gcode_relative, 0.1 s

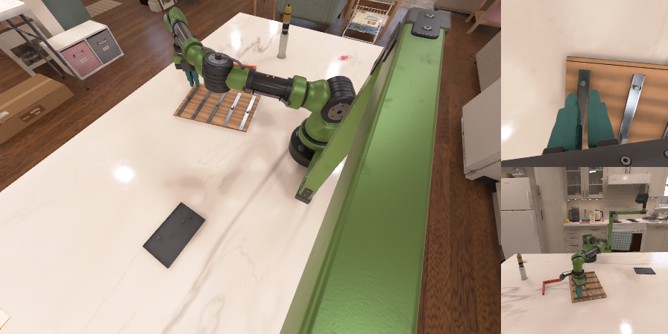R 560 -57 43, 0 -1 -100, -88 -47 0, 13. Camera 12 442 530, 24 -44 -87, -88 -48 0

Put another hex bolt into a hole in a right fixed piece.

G91 G1 X0.0 Y0.0 Z1.0 A0.0 B0.0 C0.5 S25.7
